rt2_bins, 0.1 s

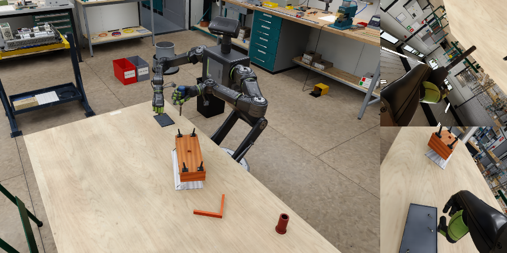R 444 -91 69, 1 2 -100, 47 88 3, 1, tips 18 35 106, 18 59 108, 7 43 74, -10 40 66, -22 39 60. L 513 216 325, 89 45 -11, -44 89 9, 0, tips 16 -43 124, 17 -52 123, 6 -42 78, -10 -39 74, -22 -37 72. Base. Camera 1194 1400 1103, -45 -69 -56, -84 54 2

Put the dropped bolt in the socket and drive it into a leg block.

0 128 131 123 128 128 131 251 128 128 128 128 128 128 128 128 128 128 128 128 128 128 128 130 138 131 130 130 131 255 128 128 128 128 128 128 128 128 128 128 128 128 128 128 128 128 128 128
